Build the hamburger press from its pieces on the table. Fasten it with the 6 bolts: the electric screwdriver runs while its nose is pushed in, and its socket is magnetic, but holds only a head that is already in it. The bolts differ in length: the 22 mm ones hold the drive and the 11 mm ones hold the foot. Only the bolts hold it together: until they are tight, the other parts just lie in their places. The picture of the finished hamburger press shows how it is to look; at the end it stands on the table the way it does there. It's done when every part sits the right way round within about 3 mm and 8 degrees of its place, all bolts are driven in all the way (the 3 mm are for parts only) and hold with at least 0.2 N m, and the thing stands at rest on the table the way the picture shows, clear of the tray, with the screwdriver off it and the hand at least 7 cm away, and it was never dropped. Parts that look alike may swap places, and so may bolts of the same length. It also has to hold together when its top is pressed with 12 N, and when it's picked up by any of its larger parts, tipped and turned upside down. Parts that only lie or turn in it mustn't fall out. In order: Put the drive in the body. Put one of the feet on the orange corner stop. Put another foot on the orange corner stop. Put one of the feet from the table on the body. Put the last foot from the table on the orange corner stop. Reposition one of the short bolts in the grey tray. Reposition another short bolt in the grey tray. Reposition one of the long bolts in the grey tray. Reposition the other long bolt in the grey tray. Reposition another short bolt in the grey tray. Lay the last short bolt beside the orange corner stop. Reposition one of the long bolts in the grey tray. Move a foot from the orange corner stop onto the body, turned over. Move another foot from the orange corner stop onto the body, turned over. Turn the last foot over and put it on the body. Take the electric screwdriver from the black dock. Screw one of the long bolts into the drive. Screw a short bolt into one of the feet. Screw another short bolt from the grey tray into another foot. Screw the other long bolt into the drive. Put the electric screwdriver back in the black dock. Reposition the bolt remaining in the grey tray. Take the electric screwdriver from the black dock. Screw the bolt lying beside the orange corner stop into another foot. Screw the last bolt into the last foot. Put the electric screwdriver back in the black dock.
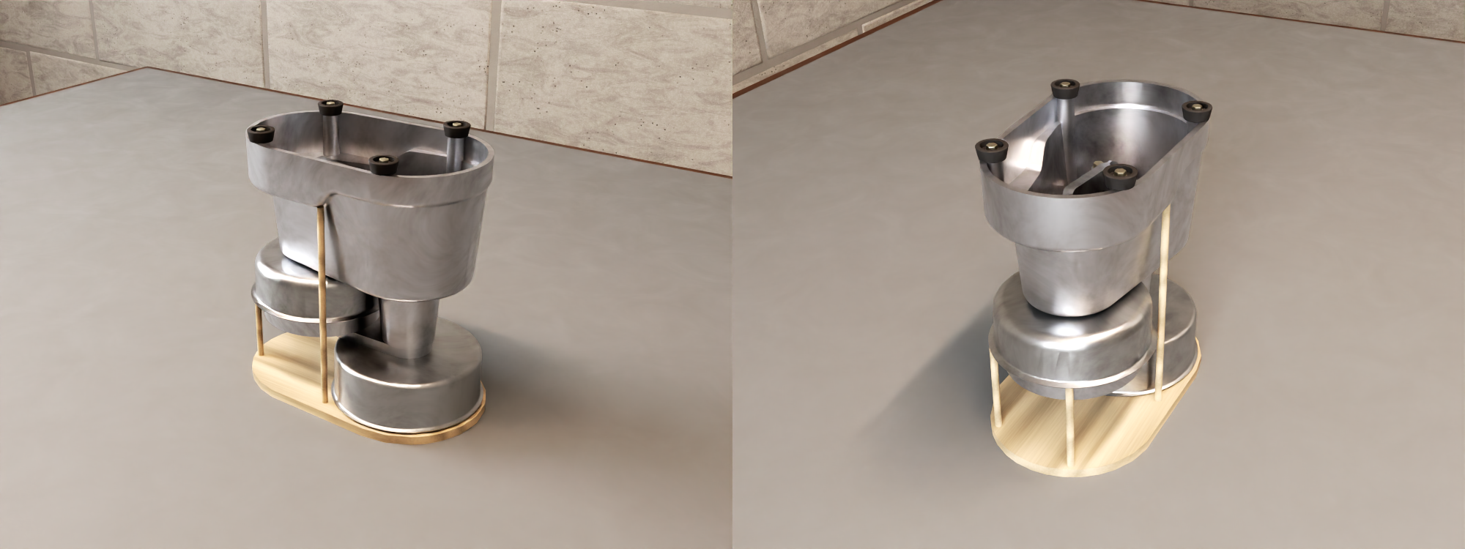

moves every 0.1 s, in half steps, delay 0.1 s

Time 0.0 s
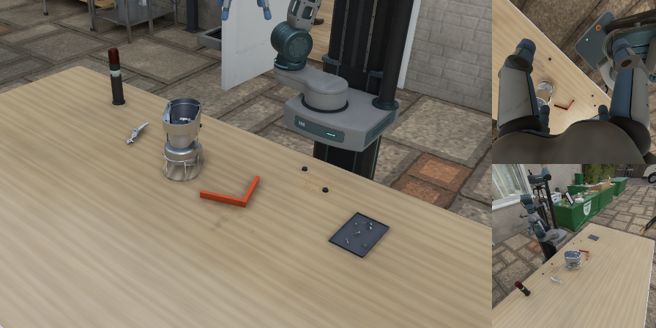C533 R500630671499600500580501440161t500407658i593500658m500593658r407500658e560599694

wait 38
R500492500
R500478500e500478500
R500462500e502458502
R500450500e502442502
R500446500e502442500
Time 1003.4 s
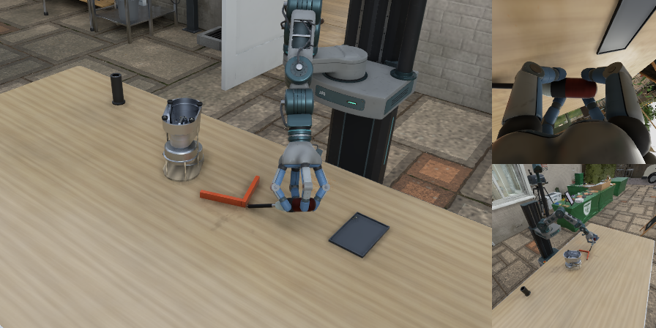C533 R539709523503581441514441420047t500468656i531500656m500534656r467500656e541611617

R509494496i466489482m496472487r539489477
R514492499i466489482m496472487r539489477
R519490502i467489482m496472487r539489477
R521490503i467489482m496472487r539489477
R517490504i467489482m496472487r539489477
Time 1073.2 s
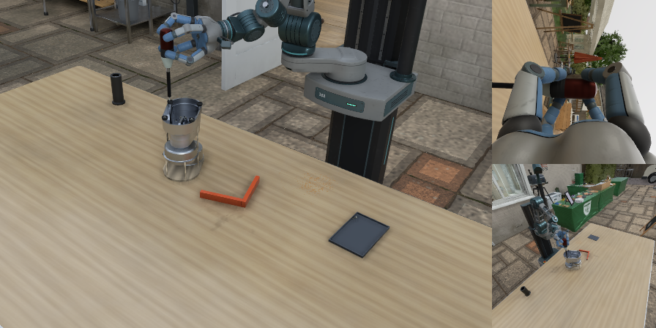C533 R449635603413505451463429559046t500468656i530500656m500533655r467500656e540583668

Rt499524489i474488487m489474488r539490477
Rt499524489i474488487m489474488r539490477
Rt499524489i474488487m489474488r539490477
Rt499524489i474488487m489474488r539490477
Rt499524489i474488487m489474488r539490477
Rt499524489i474488487m489474488r539490477
Rt499524489i474488487m489474488r539490477
Rt499524489i474488487m489474488r539490477
Rt499524489i474488487m489474488r539490477
Rt499524489i474488487m489474488r539490477
Rt499524489i474488487m489474488r539490477
Rt499524489i474488487m489474488r539490477
Rt499524489i474488487m489474488r539490477
R500502500t499524489i474488487m489474488r539490477
R500506502t499524489i474488487m489474488r539490477
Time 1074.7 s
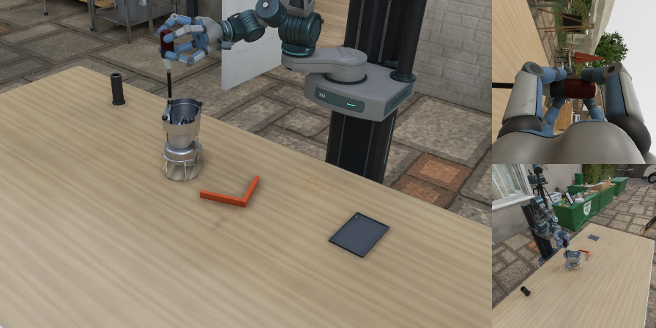C533 R449636603413505451462429559046t500468656i530500656m500533655r467500656e540583668

R500508500t499524489i474488487m489474488r539490477
R500508500t499524489i474488487m489475488r539490477e491506496
Rt499524489i474488487m489475488r539490477
Rt499524488i474488487m489475488r539490477
Rt499524488i474488487m489475488r539490477
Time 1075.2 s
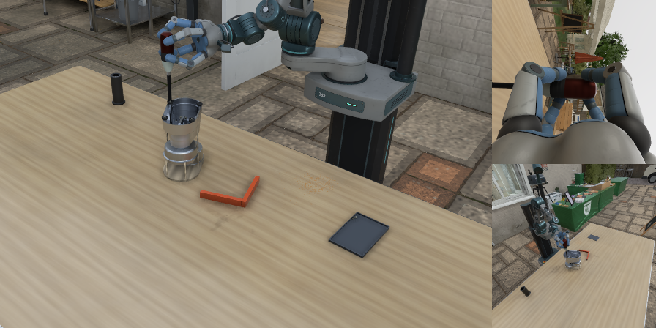C533 R449638603413505451462429559046t500468656i530500656m500533655r467500656e538584667

Rt499524489i474488487m489475488r539490477
Rt499524489i474488487m489475488r539490477
Rt499524489i474488487m489475488r539490477
Rt499524489i474488487m489475488r539490477
Rt499524489i474488487m489475488r539490477
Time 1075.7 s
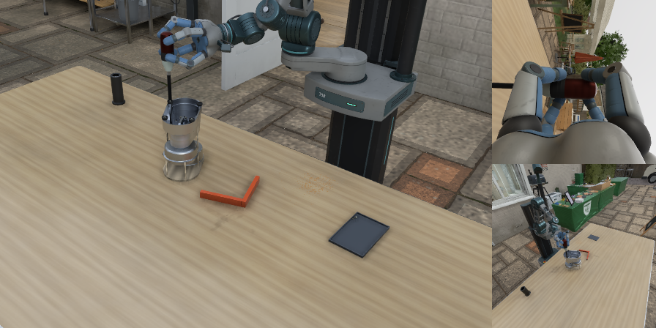C533 R449638603413505451462429559046t500469656i530500656m500533655r467500656e538584667

Rt499524489i474488487m489475488r539490477
Rt499524489i474488487m489475488r539490477
Rt499524489i474488488m489475489r539490477
Rt499524489i474488488m489475489r539490477
Rt499524489i474488487m489475488r539490477
Rt499524489i474488487m489475488r539490477
R500500498t499524489i474488488m489475489r539490477
R499502496t499524489i474488488m489475489r539490477
R502500498t499524489i474488488m489475489r539490477
R506498501t499524489i474488487m489475488r539490477
R505498505t499524489i474488487m489475488r539490477
R499500504t499524489i474488488m489475489r539490477e498504511
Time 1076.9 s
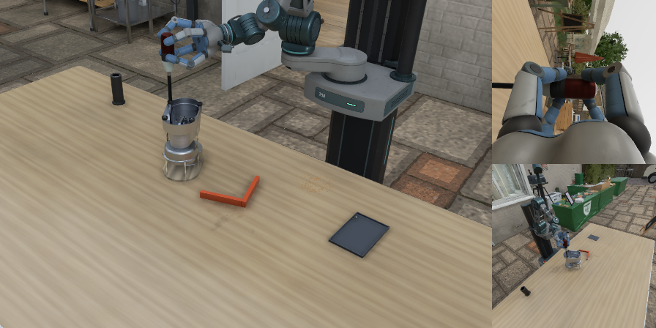C533 R449638603413505451462429559046t500469656i530500656m500533655r467500656e538584666

R495500503t499524489i474488488m489475489r539490477
R496500501t499524489i474488488m489475489r539490477
R499500496t499524489i474488488m489475489r539490477
R503500495t499524489i474488487m489475488r539490477
Rt499524489i474488487m489475488r539490477
